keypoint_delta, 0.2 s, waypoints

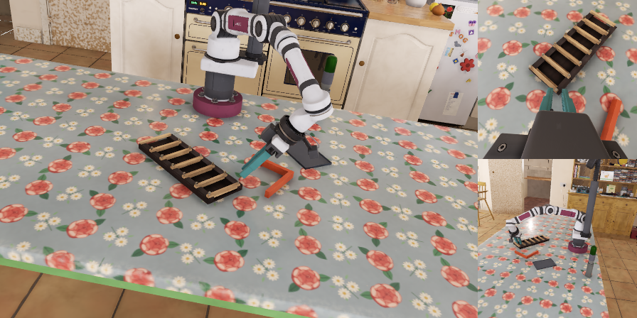R 88 580 916, -55 83 9, 19 2 98, 17. Camera 644, 6 51 86, 99 -12 0

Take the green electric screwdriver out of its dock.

R523479515508505490497499500
